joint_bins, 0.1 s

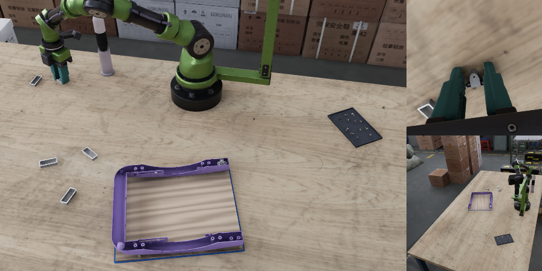R joints 54 53 -50 94 31 65 -117, 14 -467 15, 2 -3 -100, 40 92 -2, 25. Camera 1114 230 961, -69 -13 -71, -18 98 0

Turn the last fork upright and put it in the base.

127 127 127 128 126 129 129 62
